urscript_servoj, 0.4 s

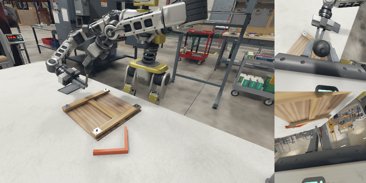R joints 59 39 -82 66 143 -71 81, 452 -99 124, -26 88 -41, -97 -25 9, 13. L joints 104 31 -110 104 110 -31 -7, 451 -39 271, 14 -69 -71, -95 -30 11, 36. Torso joints 444. Base. Camera 857 522 481, -73 -49 -48, -58 82 4
servoj([1.0291, 0.6761, -1.4257, 1.1546, 2.4896, -1.2427, 1.4194]) # right
rq_move(226) # right
servoj([1.8088, 0.5404, -1.9257, 1.8222, 1.9229, -0.5337, -0.1229]) # left
rq_move(172) # left
set_torso([0.444])
set_base([0.000, 0.000, 0.0000])

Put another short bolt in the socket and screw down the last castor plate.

servoj([1.0327, 0.6940, -1.4158, 1.1492, 2.4821, -1.2644, 1.3922]) # right
servoj([1.8124, 0.5426, -1.9213, 1.8238, 1.9256, -0.5363, -0.1224]) # left
rq_move(195) # left
set_base([0.000, 0.000, 0.0001])
